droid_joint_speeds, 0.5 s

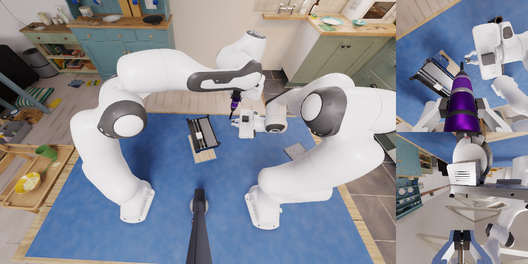R joints -5 3 1 155 92 82 23, 444 -194 217, 15 98 -11, -99 15 0, 3. L joints 32 20 27 82 -9 80 34, 450 -169 410, 0 1 -100, -42 -91 -1, 37. Camera -89 3 901, 55 2 -83, 4 -100 0

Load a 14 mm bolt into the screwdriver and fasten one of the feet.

[0.03, -0.01, 0.03, 0.01, 0.08, 0.01, 0.01, 0.92, 0.00, 0.00, 0.00, 0.00, 0.00, 0.00, 0.00, 1.00]
